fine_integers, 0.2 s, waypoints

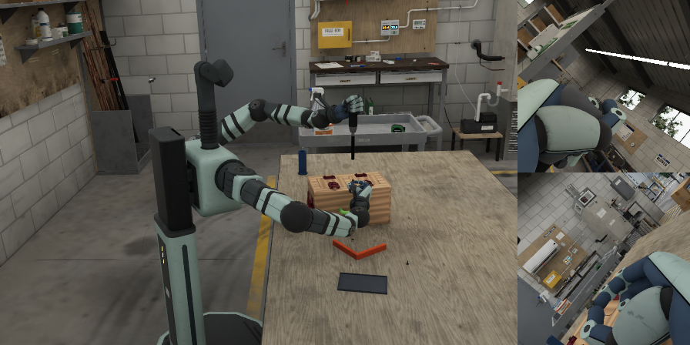R 483 -276 207, 0 98 19, 100 0 0, 0, tips 15 30 90, 17 40 91, 6 38 53, -8 36 47. L 459 -324 506, -36 -88 31, -93 29 -23, 0, tips 33 -54 86, 16 -30 64, 5 -28 61, -8 -26 55. Base. Camera -539 -1699 892, 39 85 -34, 90 -43 -5
48313,-27581,20703,-10657,-10656,-12942,0,1538,2953,9013,1651,4025,9093,580,3770,5256,-831,3590,4706,45909,-32352,50642,6151,-12081,12263,0,3263,-5351,8588,1634,-2977,6385,464,-2797,6076,-757,-2610,5510,0,0,0

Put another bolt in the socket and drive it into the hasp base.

48300,-27582,20720,-10692,-10681,-12981,0,1500,3456,8888,1837,3184,8340,578,3774,5252,-830,3596,4760,45906,-32350,50585,6166,-12123,12255,0,2847,-6395,7986,1734,-3577,4185,501,-3804,4434,-659,-3710,4120,-2,-5,-3
